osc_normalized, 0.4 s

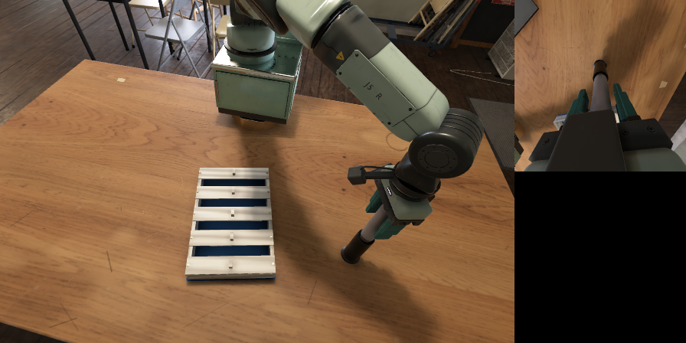R 481 357 186, 0 1 -100, 97 25 1, 48. Camera 777 154 651, -61 -11 -79, -22 97 4

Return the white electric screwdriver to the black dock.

[0.003, 0.002, 0.369, 0.000, 0.000, 0.000, -0.03]
